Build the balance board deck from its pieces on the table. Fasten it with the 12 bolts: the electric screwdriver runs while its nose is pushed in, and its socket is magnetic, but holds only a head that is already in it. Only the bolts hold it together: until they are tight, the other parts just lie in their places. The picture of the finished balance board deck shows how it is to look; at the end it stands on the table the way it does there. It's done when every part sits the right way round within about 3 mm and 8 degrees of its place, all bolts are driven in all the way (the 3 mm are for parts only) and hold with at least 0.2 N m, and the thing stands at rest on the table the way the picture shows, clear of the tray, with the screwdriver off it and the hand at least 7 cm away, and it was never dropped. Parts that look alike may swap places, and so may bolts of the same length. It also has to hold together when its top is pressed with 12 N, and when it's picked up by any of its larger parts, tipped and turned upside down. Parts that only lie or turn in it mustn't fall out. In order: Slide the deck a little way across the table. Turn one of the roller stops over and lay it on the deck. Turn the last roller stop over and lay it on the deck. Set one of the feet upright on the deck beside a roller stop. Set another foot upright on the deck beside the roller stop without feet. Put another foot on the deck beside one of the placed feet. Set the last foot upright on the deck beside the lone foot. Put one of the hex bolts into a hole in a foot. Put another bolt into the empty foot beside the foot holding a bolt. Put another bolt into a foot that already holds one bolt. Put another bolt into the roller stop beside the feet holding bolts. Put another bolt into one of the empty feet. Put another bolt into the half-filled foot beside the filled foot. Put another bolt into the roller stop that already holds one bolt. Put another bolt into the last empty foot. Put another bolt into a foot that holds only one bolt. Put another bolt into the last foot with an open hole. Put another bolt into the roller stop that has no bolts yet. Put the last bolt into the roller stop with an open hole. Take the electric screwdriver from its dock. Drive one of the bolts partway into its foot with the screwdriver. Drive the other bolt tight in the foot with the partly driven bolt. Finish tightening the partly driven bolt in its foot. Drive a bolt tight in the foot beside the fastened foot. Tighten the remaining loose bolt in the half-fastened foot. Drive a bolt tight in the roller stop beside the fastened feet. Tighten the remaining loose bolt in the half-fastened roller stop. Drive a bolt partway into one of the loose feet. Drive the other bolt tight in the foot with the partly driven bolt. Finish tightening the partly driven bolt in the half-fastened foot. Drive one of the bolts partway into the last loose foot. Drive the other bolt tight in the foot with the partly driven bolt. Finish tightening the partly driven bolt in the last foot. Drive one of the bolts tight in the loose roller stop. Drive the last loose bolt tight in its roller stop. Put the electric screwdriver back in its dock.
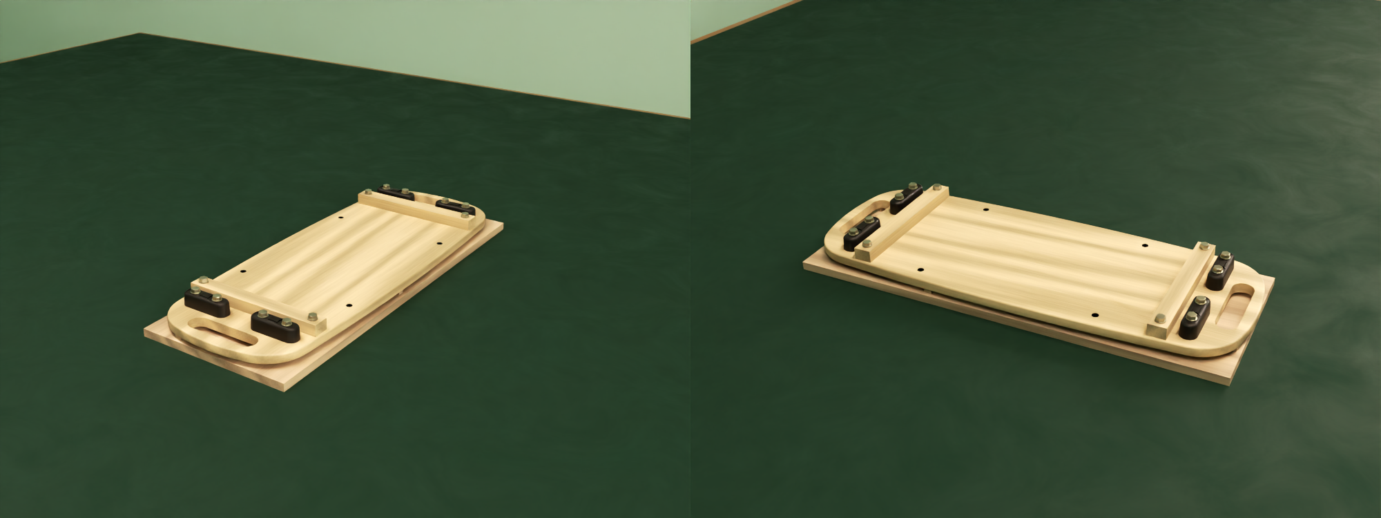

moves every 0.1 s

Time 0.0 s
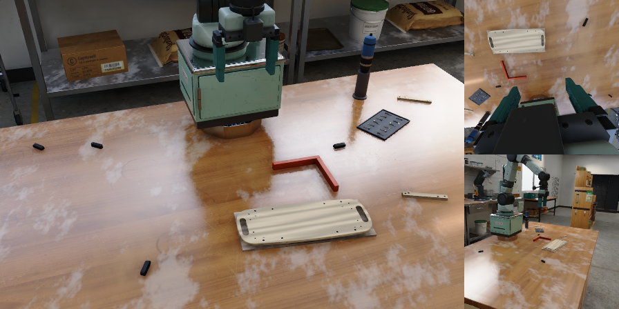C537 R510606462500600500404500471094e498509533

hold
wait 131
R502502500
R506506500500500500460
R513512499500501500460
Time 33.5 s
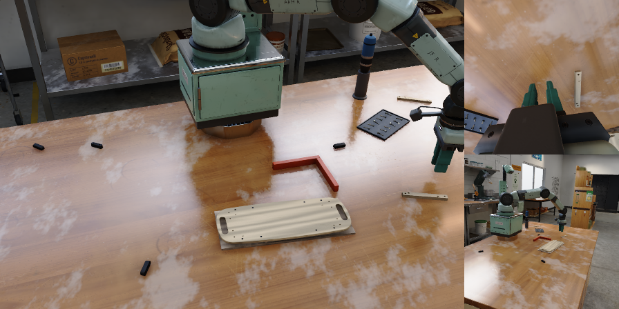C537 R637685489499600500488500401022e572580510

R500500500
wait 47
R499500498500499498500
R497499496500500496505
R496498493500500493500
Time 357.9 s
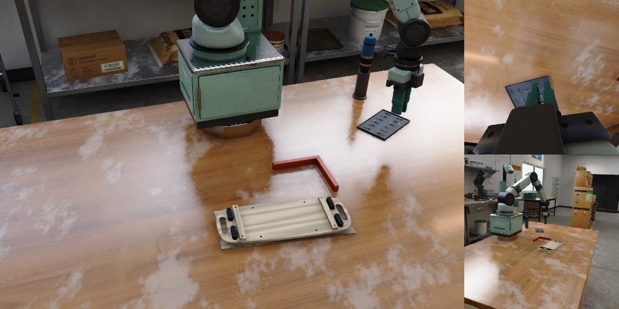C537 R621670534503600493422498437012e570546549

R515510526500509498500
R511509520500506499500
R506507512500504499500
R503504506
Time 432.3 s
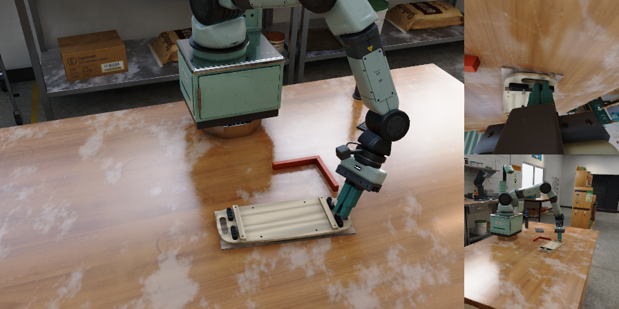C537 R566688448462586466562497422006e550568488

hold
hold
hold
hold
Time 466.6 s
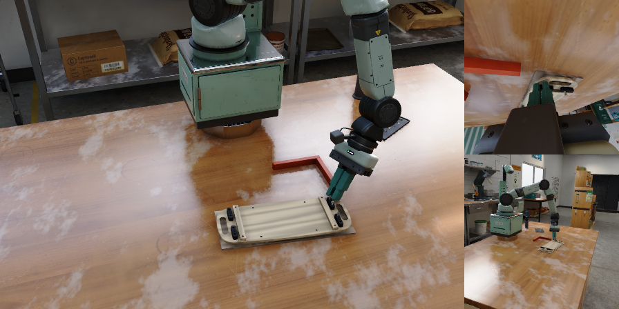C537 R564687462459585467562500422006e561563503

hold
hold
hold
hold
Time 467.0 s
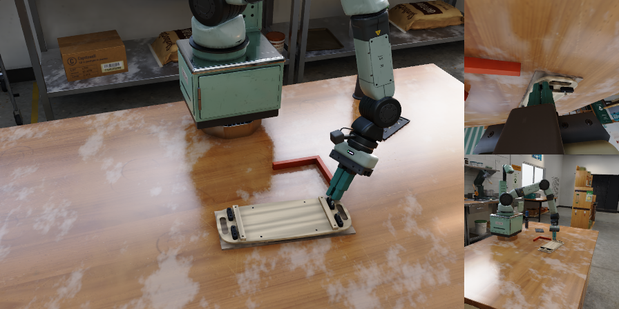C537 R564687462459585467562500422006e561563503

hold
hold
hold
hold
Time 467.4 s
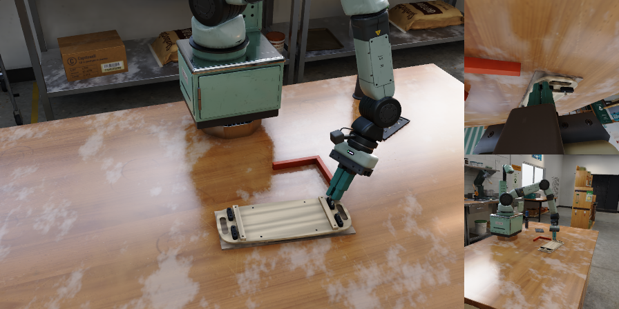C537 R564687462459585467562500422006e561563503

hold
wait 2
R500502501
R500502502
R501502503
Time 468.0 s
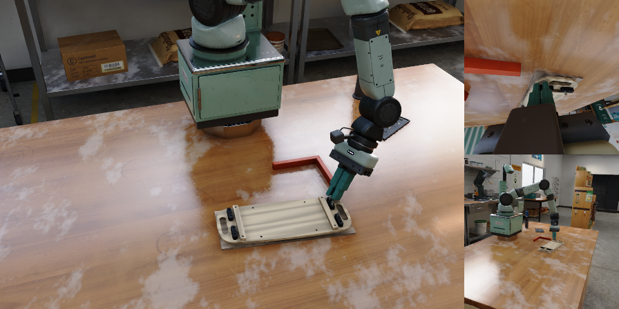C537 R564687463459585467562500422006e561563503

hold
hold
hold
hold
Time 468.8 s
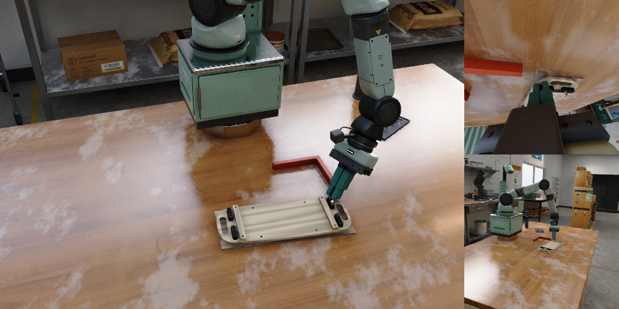C537 R564687463459585467562500422006e562563504

hold
hold
hold
hold
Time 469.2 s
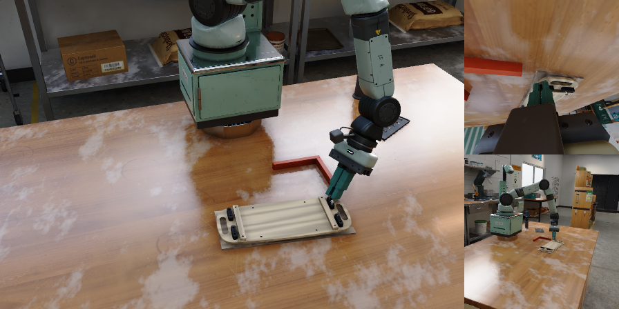C537 R564687463459585467562500422006e561562503

hold
R500502499
R501502498
hold
hold
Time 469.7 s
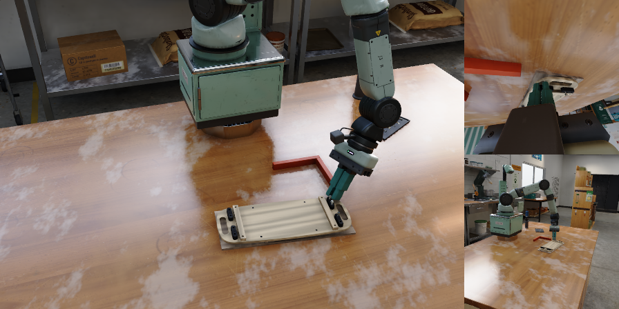C537 R564687463459585467562500422006e561563503

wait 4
R500500500500500499511
hold
hold
hold
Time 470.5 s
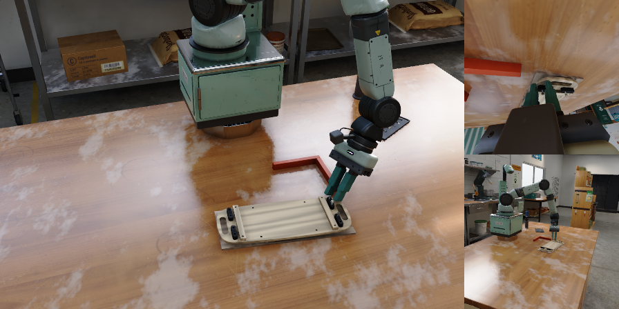C537 R564687463460586467562499422017e561563503

hold
hold
hold
hold
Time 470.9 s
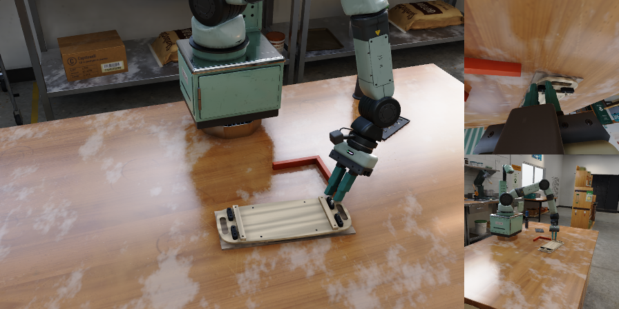C537 R564687463460586467562499422017e561563503

hold
hold
hold
hold
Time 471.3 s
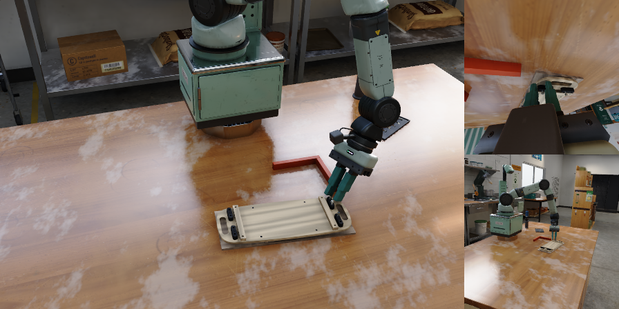C537 R564687463460586468562499422017e561563503

hold
hold
hold
hold
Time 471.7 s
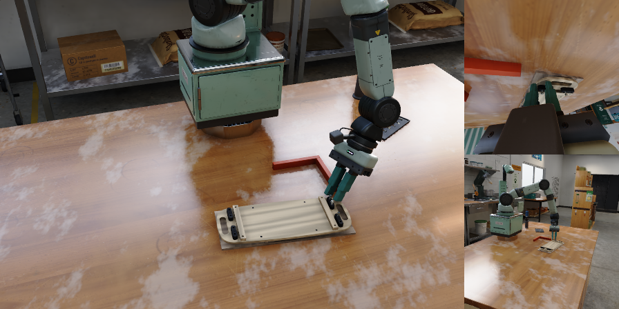C537 R564687463460586468562499422017e561563503

hold
hold
hold
hold
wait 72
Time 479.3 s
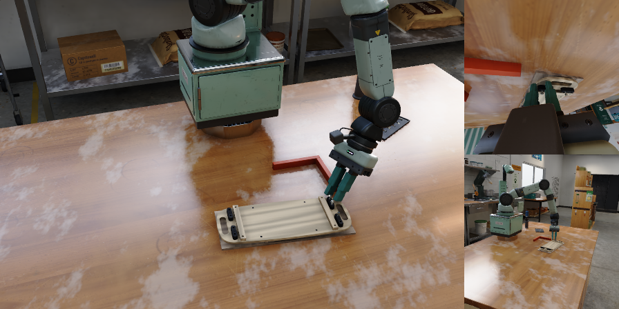C537 R564687463460586468562499422017e561563503

R500498500
R500496500
R501492502500499499500
R503490505500498497495
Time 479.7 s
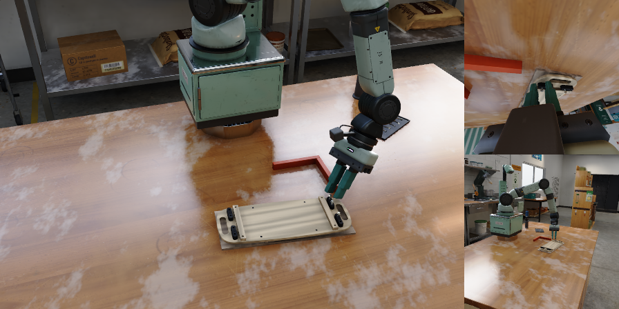C537 R564686463461586467562499422017e561561504

R505487508499495494500
R506484511499493492500
R509483515499491489500
R512484517499490487500
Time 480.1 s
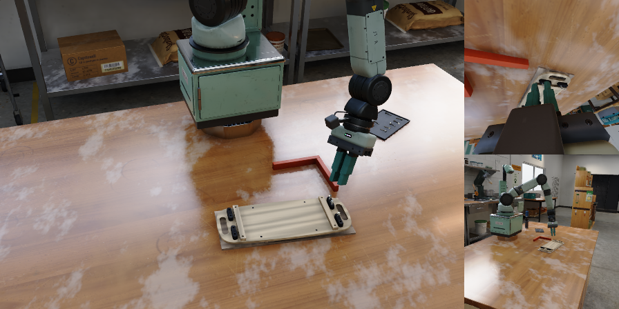C537 R567679468476590462570489429012e560552510

R511489517499490488500
R508493514500492490500
R505496512501494493500e516498538
R504497513501494493500
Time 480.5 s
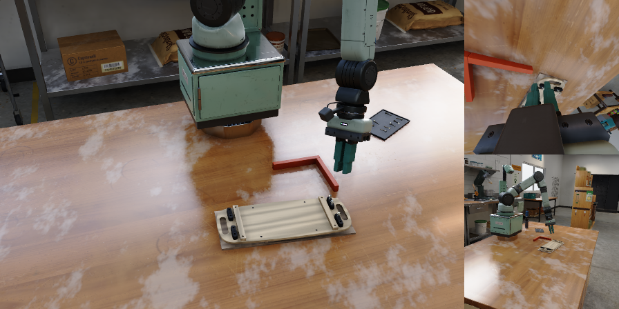C537 R570676474493592461575479437012e564547524

R507496514501492491500e536523577
R512491517501489488500
R516490516502487486500
R516491518503485486500
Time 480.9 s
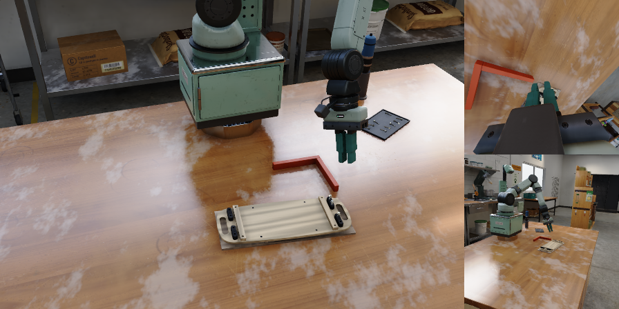C537 R575673481514592464580468449012e575555551

R514493518504485487500e504508515
R513494519505485488500
R513495520506485489500
R513495521507485489500
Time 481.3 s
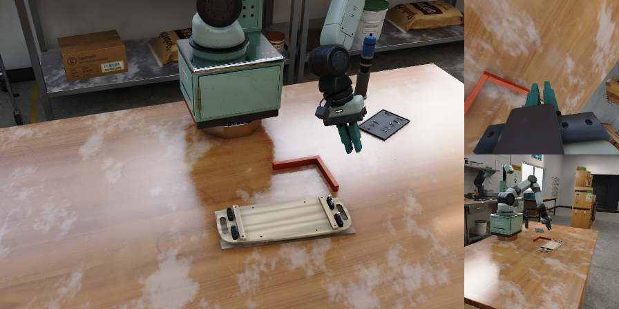C537 R581670489536590476582457463012e576556554

R513497522508484490500
R513498521508483491500
R513498520508483493500e499500485
R514498521509483494500
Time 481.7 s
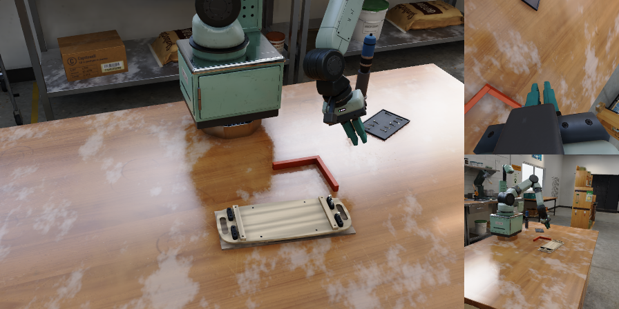C537 R586669497550586496584450478012e576555548

R513499521510483496500
R512499520510483497500
R512499520510482499500e500504488
R513501521510482500500
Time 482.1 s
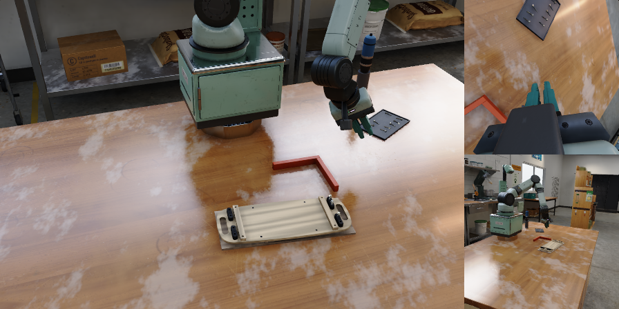C537 R591669506551584521586450492012e575556543

R513502521510482501500
R513502521510483502500
R513502521509483504500
R514503521509483505500e506513502
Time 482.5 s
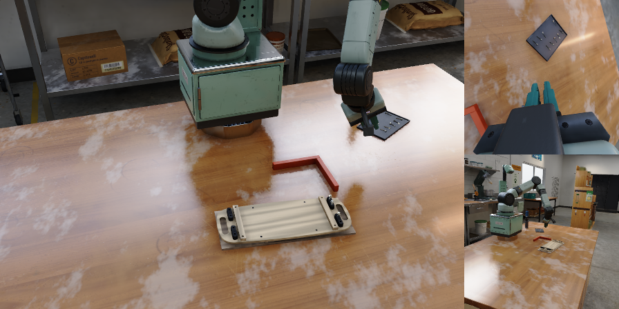C537 R597670514540581543588453507012e576559540

R514504521509483506500
R513505520508483508500
R513506520507484509500
R514507521506484510500
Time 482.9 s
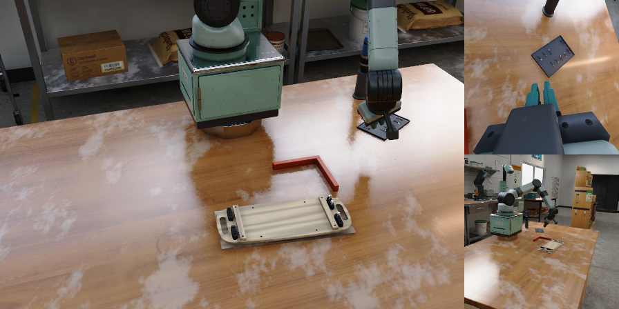C537 R601672522521579558589460521012e579565542

R514508521506484511500
R513508521505485511500
R513508521504485512500
R513508521503486513500e509531510
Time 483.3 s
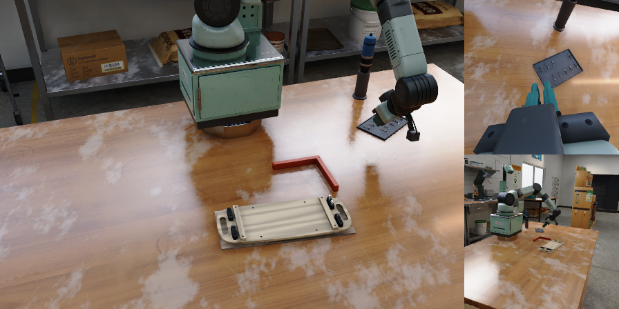C537 R608675531491575566588474541012e583575545

R514510521503486514500
R513511520502486514500
R513512519501487514500
R512513520500488514500
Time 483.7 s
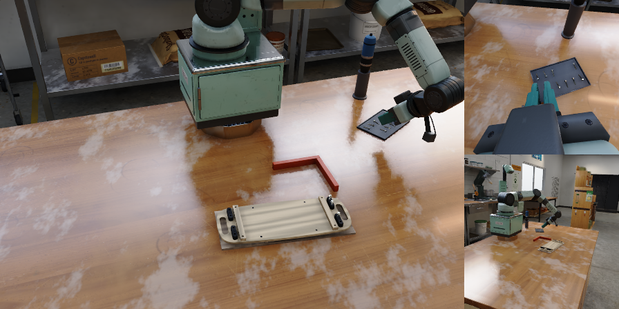C537 R613680539464569563582491557012e586590547

R510514516500491511500
R508514511500493508500
R505513506500496506500
R502510504500498503500
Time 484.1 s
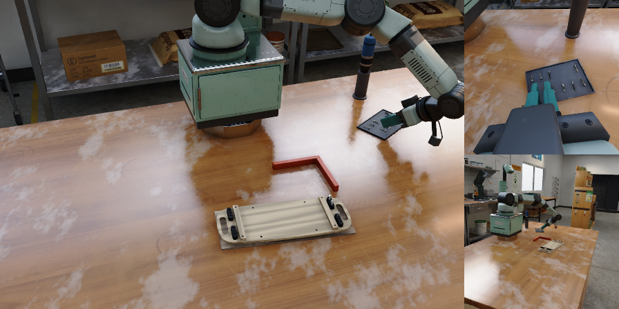C537 R616684543451564559577500564012e586604546

R501507502
R500504501
hold
hold
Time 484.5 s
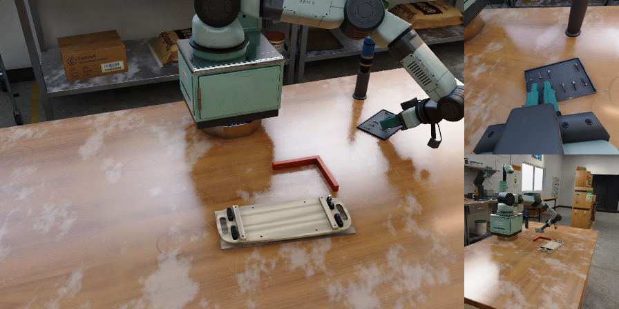C537 R616686543451564559577500564012e586606545

hold
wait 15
R500502500
R499505501
R499507501
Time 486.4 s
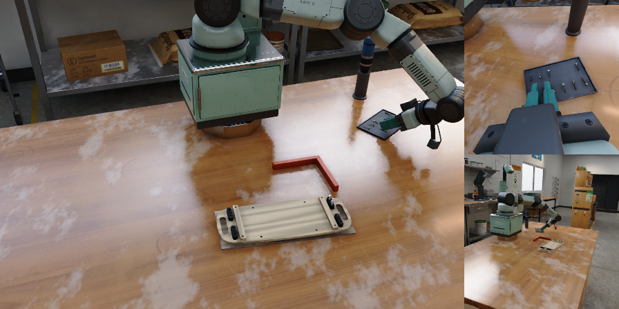C537 R616688544451564559577500564012e586607545

R500507501
R500506500
R500504500
hold
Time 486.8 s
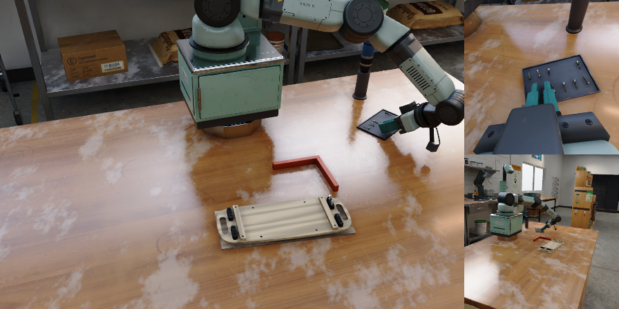C537 R616690544451564559577500564012e585609544

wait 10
R500500500500500500496
hold
hold
R500500500500500500497
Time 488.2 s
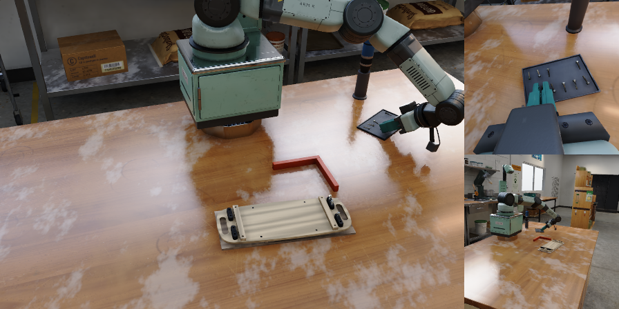C537 R616690544451564559577500564007e585609544

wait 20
R500499500
R501497500
R500494498499500500500
R497490496498500499500
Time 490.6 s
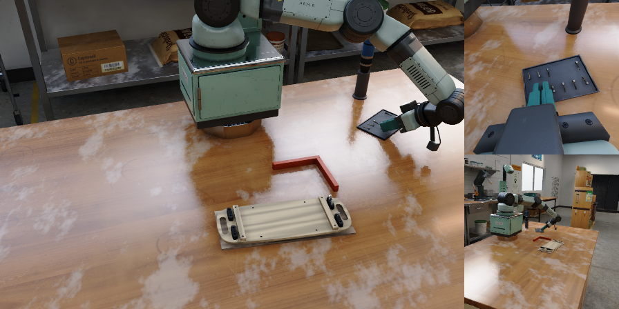C537 R616688543451564559577501564006e586608545

R492485491496500497500
R486481484494500494500
R481479475491500492500
R476479469488500490500
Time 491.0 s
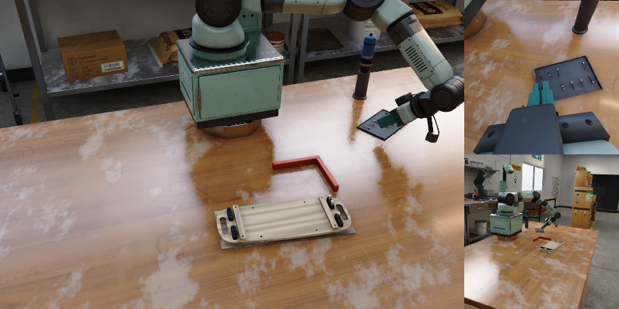C537 R611681537456572553577500564006e586593551

R474480465486500489500
R473481463485500488500e492458519
R473483462485500488500
R473485462485500488500
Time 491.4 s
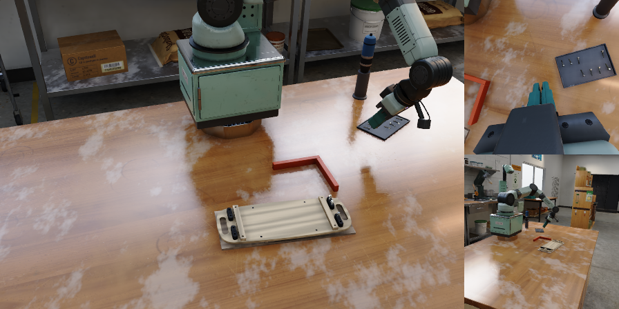C537 R600674523470588537577500563006e584575558

R473487460484500487500
R472490459484500487500
R471493458484500487500e491477500
R470496459485500488500
